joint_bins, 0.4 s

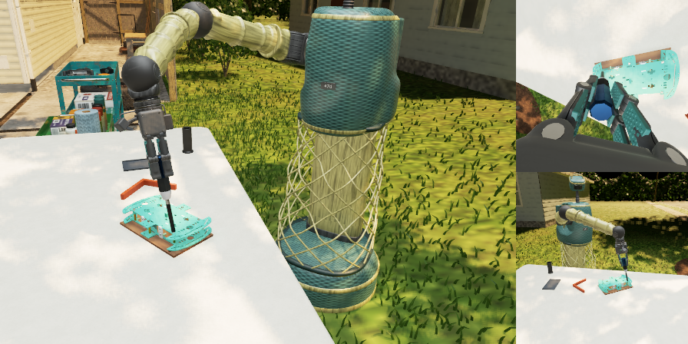R joints 106 19 53 53 134 67 62, 1012 -143 212, 6 23 -97, -64 -74 -22, 26. Torso joints 633. Base. Camera 1685 487 599, -81 -43 -40, -48 88 3

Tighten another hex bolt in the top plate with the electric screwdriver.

120 157 146 148 141 105 110 0 128 128 128 128
